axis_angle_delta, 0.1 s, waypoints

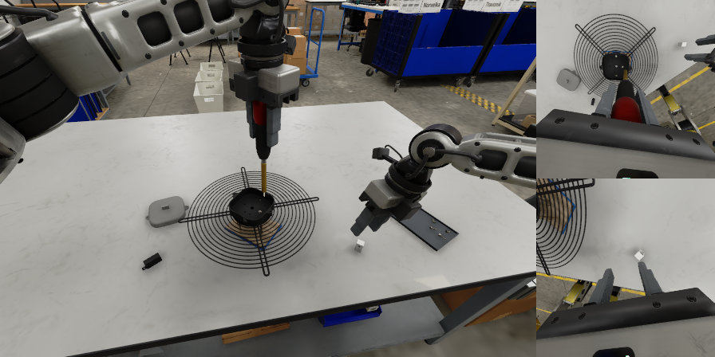R 438 -208 861, 0 26 -97, 40 -89 -24, 44. L 502 9 1045, 0 0 -100, -69 -72 0, 35. Base. Head 0 40. Camera 125 0 1257, 77 0 -64, 0 -100 0

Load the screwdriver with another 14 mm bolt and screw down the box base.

right position: 0.0 -0.5 -1.0; rotation: -0.70 0.12 -0.70 17.1; gripper: 4.7
left position: 2.0 3.0 -1.0; rotation: 0.00 -0.02 -1.00 5.0; gripper: 2.5
base: 0.0 0.0 0.0
head: -1.0 0.0
